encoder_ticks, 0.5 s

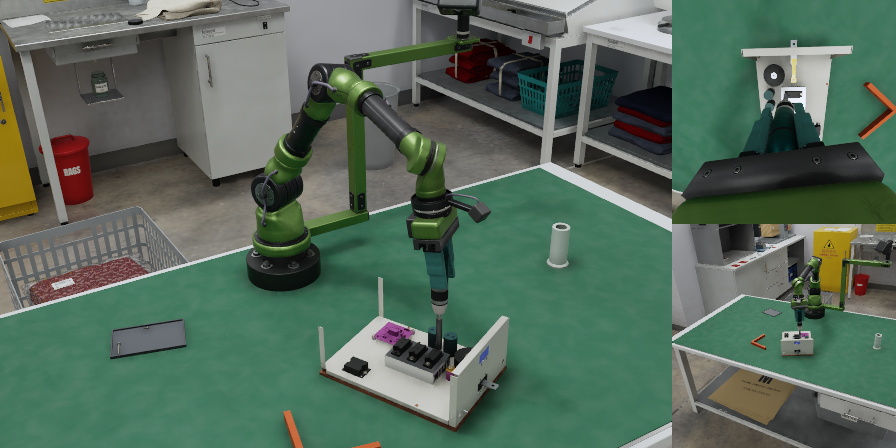R joints -27 28 -26 79 -6 82 120, 489 95 212, 12 9 -99, 59 -81 0, 30. Camera 1417 -569 905, -79 40 -46, 47 88 -4
1737,2370,1748,2943,1985,2977,3411,30

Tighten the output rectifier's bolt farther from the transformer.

1783,2374,1742,2892,1966,3042,3354,21
